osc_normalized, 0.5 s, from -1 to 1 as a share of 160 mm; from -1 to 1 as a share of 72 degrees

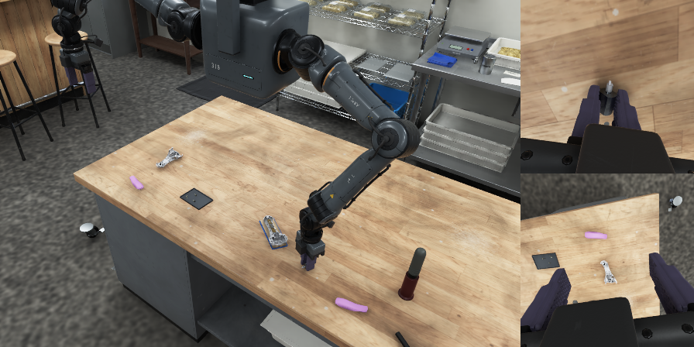R 334 -476 461, 0 0 -100, 0 -100 0, 94. L 191 392 21, 0 0 -100, -40 -92 0, 20. Base. Camera 1048 806 1077, -65 -47 -59, -60 80 2

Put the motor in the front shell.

[0.000, 0.000, 0.000, 0.000, 0.000, 0.000, -1.00, 0.065, -0.060, 0.358, -0.016, -0.024, -0.001, 0.65, 0.000, 0.000, 0.000]
